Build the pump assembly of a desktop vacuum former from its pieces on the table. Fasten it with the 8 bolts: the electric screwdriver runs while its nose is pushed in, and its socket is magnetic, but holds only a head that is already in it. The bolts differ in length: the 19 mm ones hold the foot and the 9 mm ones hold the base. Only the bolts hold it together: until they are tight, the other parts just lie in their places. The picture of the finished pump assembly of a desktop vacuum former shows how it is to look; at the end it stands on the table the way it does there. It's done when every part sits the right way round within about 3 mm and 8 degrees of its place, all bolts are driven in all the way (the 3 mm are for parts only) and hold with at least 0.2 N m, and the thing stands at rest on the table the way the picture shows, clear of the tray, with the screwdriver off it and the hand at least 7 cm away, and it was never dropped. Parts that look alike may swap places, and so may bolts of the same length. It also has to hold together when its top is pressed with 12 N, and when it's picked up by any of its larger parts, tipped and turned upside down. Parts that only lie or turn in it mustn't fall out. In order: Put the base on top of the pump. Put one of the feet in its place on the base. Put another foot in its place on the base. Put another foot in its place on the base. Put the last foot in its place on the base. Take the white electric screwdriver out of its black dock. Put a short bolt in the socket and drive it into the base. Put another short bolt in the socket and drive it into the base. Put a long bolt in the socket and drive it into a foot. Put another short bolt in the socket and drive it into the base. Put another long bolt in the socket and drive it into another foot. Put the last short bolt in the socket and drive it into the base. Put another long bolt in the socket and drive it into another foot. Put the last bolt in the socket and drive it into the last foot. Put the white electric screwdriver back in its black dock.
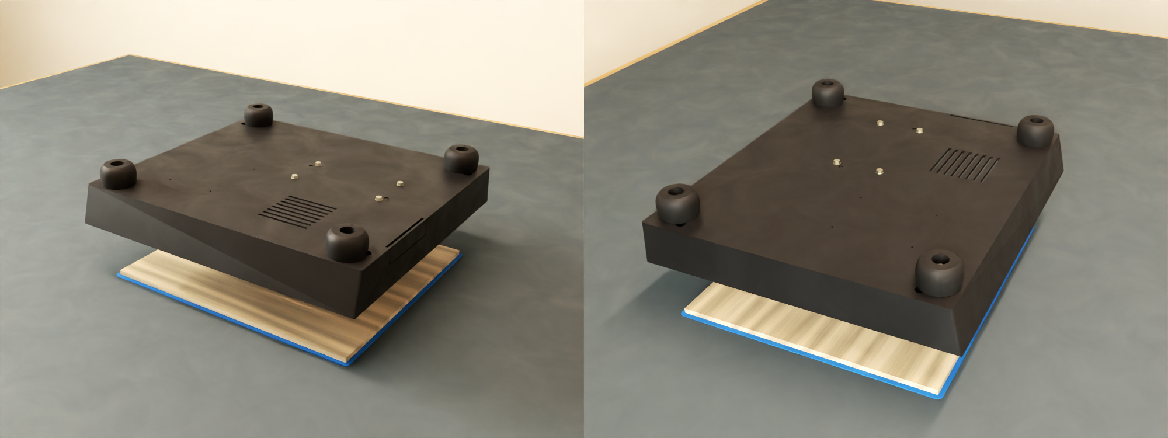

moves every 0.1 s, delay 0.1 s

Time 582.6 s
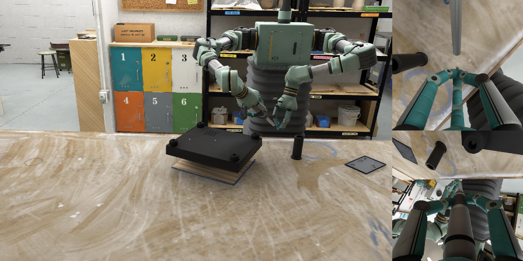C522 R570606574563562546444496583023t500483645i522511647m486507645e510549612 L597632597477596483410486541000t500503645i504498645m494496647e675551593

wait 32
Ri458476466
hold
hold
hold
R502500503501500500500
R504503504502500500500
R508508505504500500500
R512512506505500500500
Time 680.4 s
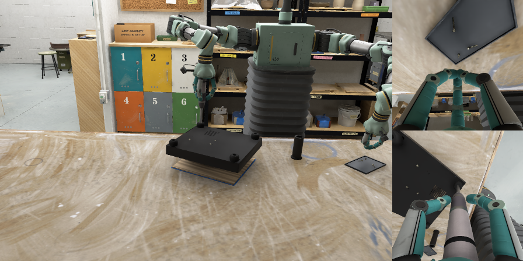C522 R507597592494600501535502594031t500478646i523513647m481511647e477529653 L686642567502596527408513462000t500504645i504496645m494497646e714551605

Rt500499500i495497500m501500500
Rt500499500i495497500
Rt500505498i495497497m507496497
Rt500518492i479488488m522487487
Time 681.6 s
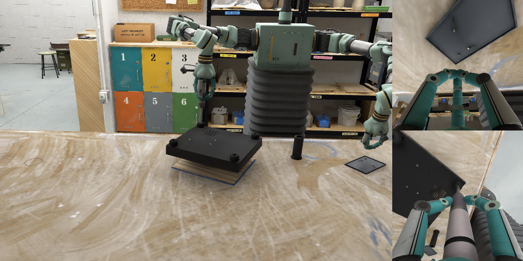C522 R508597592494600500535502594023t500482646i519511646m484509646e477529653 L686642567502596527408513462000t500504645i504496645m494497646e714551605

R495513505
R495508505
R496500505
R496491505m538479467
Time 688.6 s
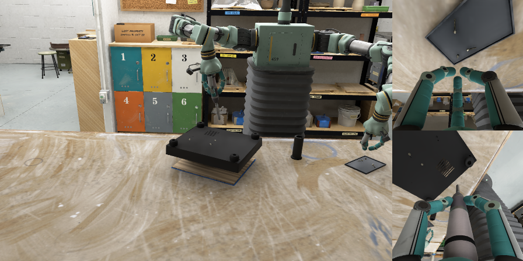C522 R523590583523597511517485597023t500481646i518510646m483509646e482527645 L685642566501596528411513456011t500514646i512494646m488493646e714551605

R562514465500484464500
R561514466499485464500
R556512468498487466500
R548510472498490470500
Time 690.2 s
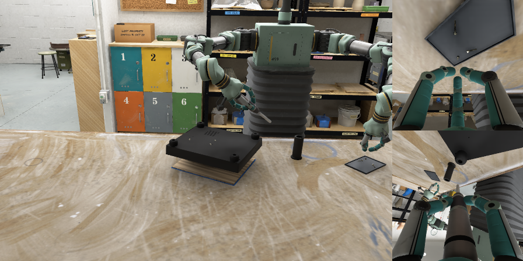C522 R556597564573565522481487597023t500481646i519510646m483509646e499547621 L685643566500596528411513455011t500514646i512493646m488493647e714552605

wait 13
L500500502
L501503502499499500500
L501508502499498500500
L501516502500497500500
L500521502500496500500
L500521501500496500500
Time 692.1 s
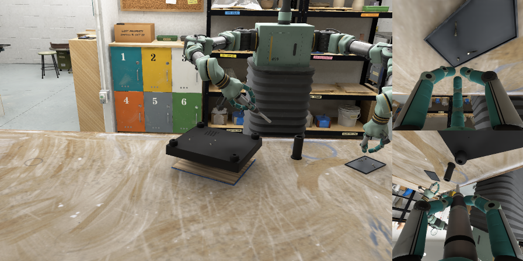C522 R556597564573565522481487597023t500481646i519510646m483509646e499547621 L686645566500596527412513454011t500514646i512493646m488493647e714554606

L500518501
L500513501
L500509502
L500505502
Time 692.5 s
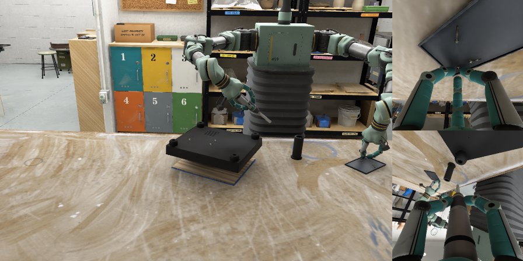C522 R556597564573565522481487597023t500481646i519510646m483509646e499547621 L685651566499596527414513451011t500514646i512493646m488493647e712558605

hold
hold
Lt500502501i502500501
Lt500502502
hold
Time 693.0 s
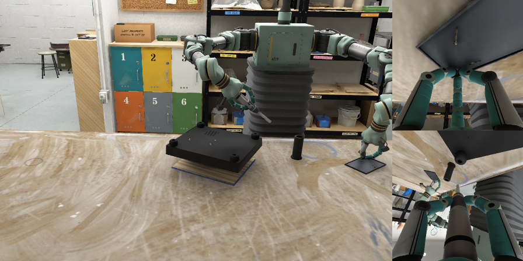C522 R556597564573565522481487597023t500481646i519510646m483509646e499547621 L685653566499596527414513451010t500513645i511493646m488493647e712559605

Rt500530481 Lt500503502
Li503500501
Lt500504502
hold
Lt500499502i499502501m504502500
Lt500497501i497503501
Lt500496500m505503500
L502503503t500495500i496503500m505503500
Lt500496500i496503500m505503500
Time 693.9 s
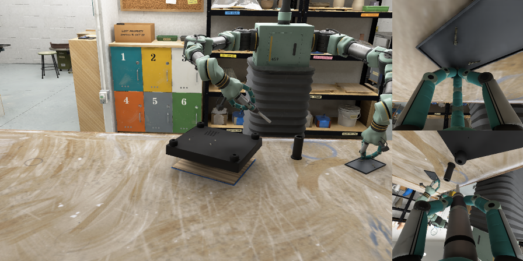C522 R556597564573565522481487597023t500481646i519510646m483509646e499547620 L685652565499596527414513451002t500508646i508495647m491495647e712559605

Lt500495498i493505496m508504496
Lt500482489i477514483m524514482
Lt500472479i466520467m535521465
Lt500470476i464521462m538522460
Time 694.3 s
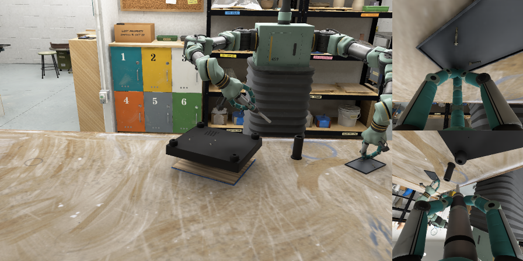C522 R556597564573565522481487597023t500481646i519510646m483509646e499547620 L685653566499596527414513451000t500505646i505497646m494496647e712559605

hold
L501500503t500471478
R501498502 L501497503
L501493502
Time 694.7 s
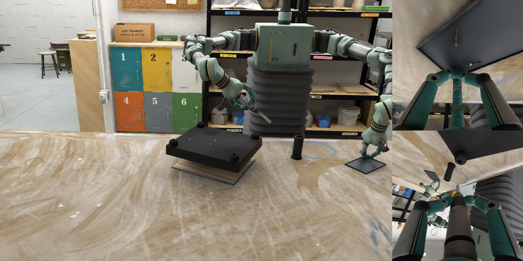C522 R556597564573565522481487597023t500481646i519510646m483509646e499547621 L685653566499596527414513451000t500504645i504497645m494496647e712559605

L501488502
Ri463480468 L501483501
L501477502
L500474502
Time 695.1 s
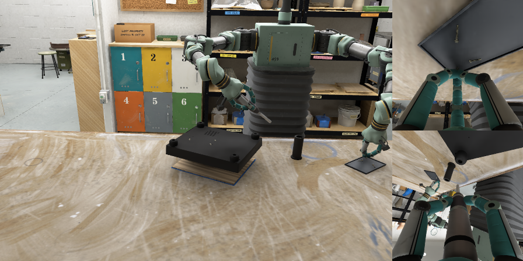C522 R556597564573565522481487597023t500481646i519510646m483509646e499547621 L685651566499596527414513451000t500504645i504497645m494496647e713557605

L500476502
L500481501
L501488501
hold
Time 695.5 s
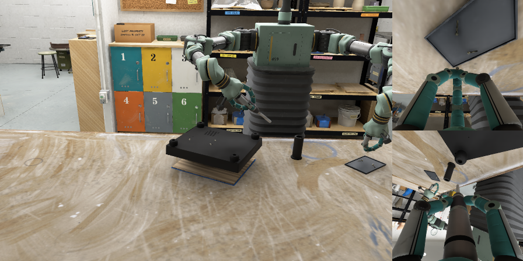C522 R556597564573565522481487597023t500481646i519510646m483509646e499547621 L685644566499596527414513451000t500504645i504497645m494496647e715553606

hold
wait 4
Rm539480467
hold
hold
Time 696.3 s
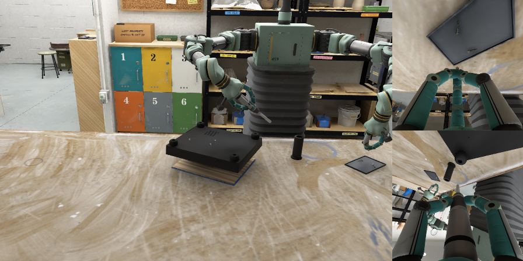C522 R556597564573565522481487597023t500481646i519510646m483509646e499547621 L686642566499596527414513451000t500504645i504497645m494496647e715552606

Ri462480468
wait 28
Rm538479467
hold
hold
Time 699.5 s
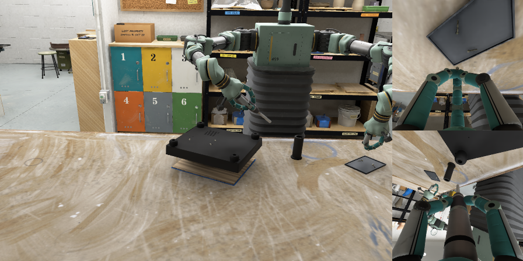C522 R556597564573565522481487597023t500481646i519510646m483509646e499547621 L686642566499596527414513451000t500504645i504497645m494496647e715552606

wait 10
L498498502499501501500
L493496503499502502500
R501498502499499500500m539480467 L484493504498506503500
R501499502 L473488505497510505500
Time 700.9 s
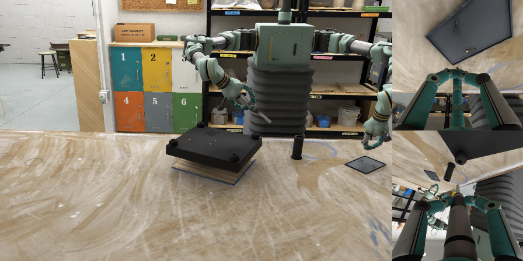C522 R556597564573565522481487597023t500481646i519511646m483509646e499547621 L684642566498596527413512452000t500504645i504497645m494496647e715552606

R502500502 L461484506495516507500
R502502502498498500500 L450480508493520510500e492488495
R503503502497498500500 L442477509491523511500
R504503503497498500500 L438475510491525511500
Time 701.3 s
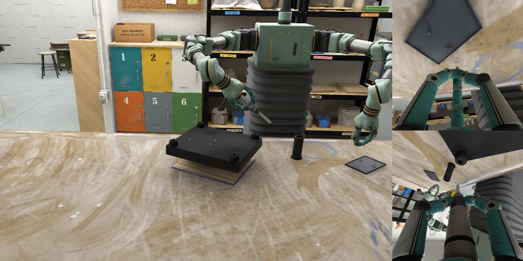C522 R556598564572565523480489597023t500481646i519511646m483509646e499547620 L672637568495597522406502467000t500504645i504497645m494496647e715549606

R505505503497498500500 L436475510490526511500
R505506503497497499500 L435475511490526511500
R505506502496497499500 L435474511489526510500
R506507502496497499500 L435474511489526510500
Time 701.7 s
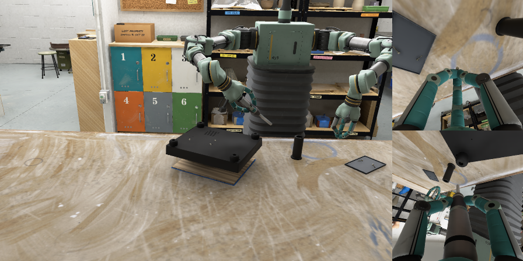C522 R557600565572566522478491597023t500481646i519511646m483509646e499548620 L654631570489598514401490491000t500504645i504497645m494496647e711545603

R507507503496497500500 L435474511488526509500
R508507503496498500500 L435475511488526508500
R508506504497498500500 L435480511487527508500
R507505504497499500500 L434487512486527507500
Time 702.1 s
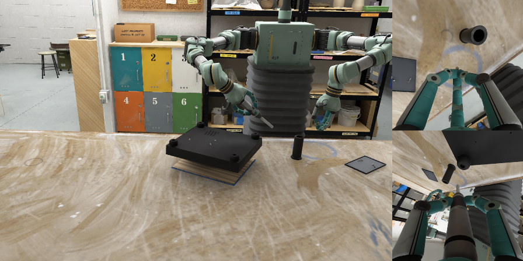C522 R560603565572566522474496597023t500481646i519511646m483509646e499549620 L631622573482598505405481525000t500504645i504497645m494496647e703542600

R506504503498499500500 L435499511486527507500
R506504503 L437513511486525506500
R507503503 L444525510488523505500
R507503503 L453530509489519504500
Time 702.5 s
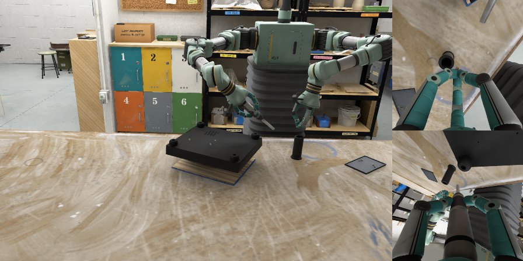C522 R561605566572567521473498596023t500481646i519511646m483509646e499551620 L610623577475597497418481554000t500504645i504497645m494496647e691542596

R506501503 L465527507491515503500
R505500503 L476520506494510502500
R504499503 L485513505496506502500
hold
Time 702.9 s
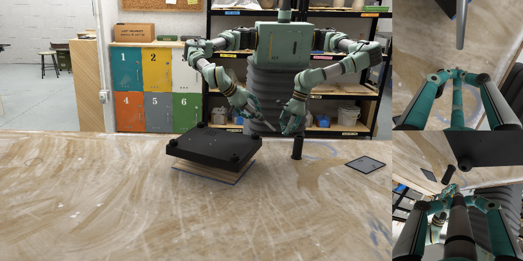C522 R563606566572566521473498596023t500481646i519511646m483509646e499551620 L599631578472596493428484567000t500504645i504497645m494496647e680549594

R502499502
hold
hold
hold
hold
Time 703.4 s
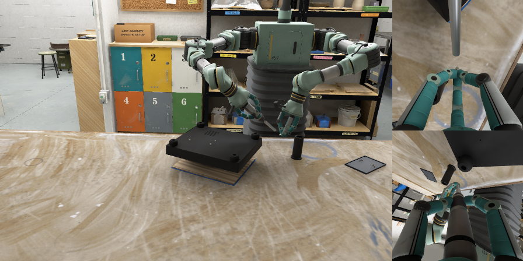C522 R563607566572567521473498596023t500481646i519511646m483509646e499552620 L597632579471595492430484569000t500504645i504497645m494496647e679550594

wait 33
R503499502501500500500
R505501503502501501500
R510505504503502501500
R514509505504504502500
R515509506504504502500
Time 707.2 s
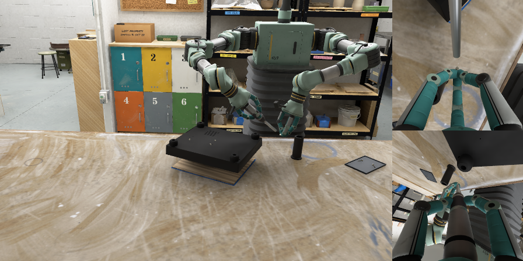C522 R564608566571567522474497596023t500481646i519511646m483509646e500552620 L597632579471595492430484569000t500504645i504497645m494496647e679550594

R513508505
R509504504
hold
Ri462480467 L501498501
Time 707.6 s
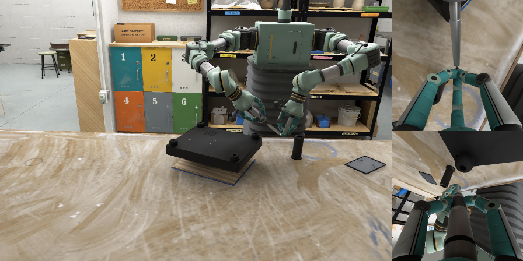C522 R568611568571567522477493597023t500481646i519511646m483509646e501554619 L597632579471595492430484569000t500504645i504497645m494496647e679550594

R501498502
hold
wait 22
R503499502
R504499502
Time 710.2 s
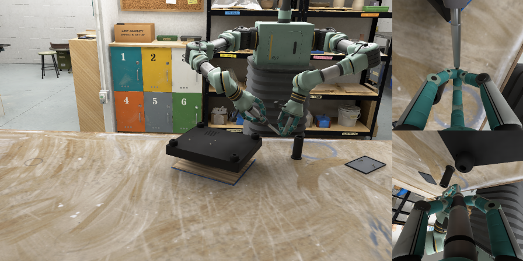C522 R568611568571567522477493597023t500481646i519511646m483509646e501554620 L597632579471595492430484569000t500504645i504497645m494496647e679550594

hold
R503499502
R502499502
R502499502
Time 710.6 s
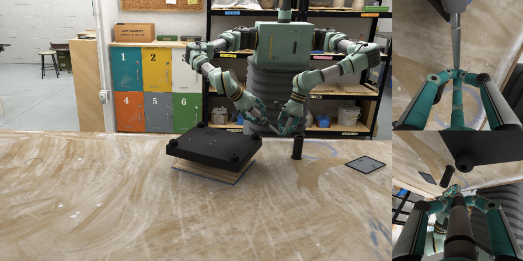C522 R569612568571567522477493597023t500481646i519511646m483509646e501554619 L597632579471595492430484569000t500504645i504497645m494496647e679550594

hold
R502498501
R502498501
hold
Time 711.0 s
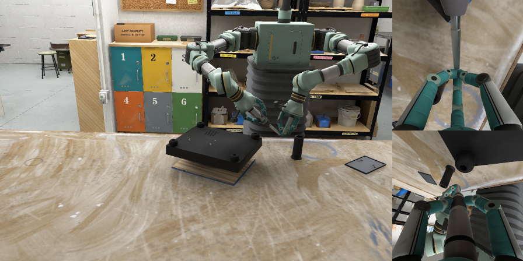C522 R569612568571567522477493597023t500481646i519511646m483509646e501555619 L597632579471595492430484569000t500504645i504497645m494496647e679550594

R502497502
R502497503
R501498503
hold
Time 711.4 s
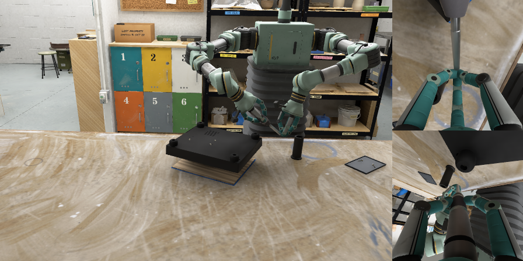C522 R570612568571567522477493597023t500481646i519511646m483509646e501555619 L597632579471595492430484569000t500504645i504497645m494496647e679550594

R500499502
Rt500529482m539480466
hold
R501499501
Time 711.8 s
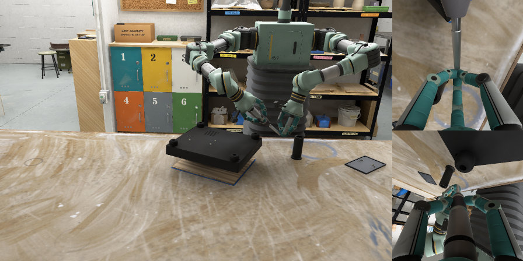C522 R570612568571567522477493597023t500481646i519511646m483509646e501555620 L597632579471595492430484569000t500504645i504497645m494496647e679550594

R501498501
R502498501
hold
R502497501
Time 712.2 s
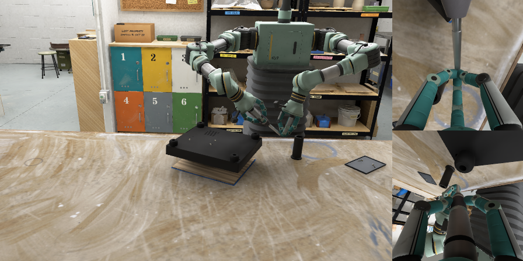C522 R570612568571567522477492597023t500481646i519511646m483509646e501555619 L597632579471595492430484569000t500504645i504497645m494496647e679550594

R502497502 L501498502
hold
hold
R501498502
hold
